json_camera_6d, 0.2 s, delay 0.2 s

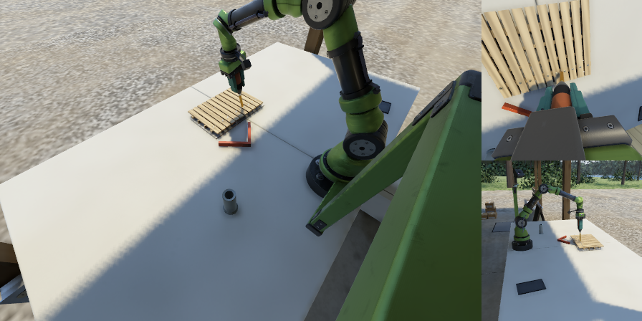R -11 -306 705, 16 44 88, 67 -70 23, 33. Camera 1297, 0 -59 -80
{"arm": {"position": [-0.011, -0.306, 0.705], "rotation": [-0.724, -0.553, 0.411, 0.670, -0.704, 0.233], "gripper": 0.033}}

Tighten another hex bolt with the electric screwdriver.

{"arm": {"position": [-0.004, -0.315, 0.703], "rotation": [-0.724, -0.557, 0.408, 0.690, -0.592, 0.416], "gripper": 0.023}}
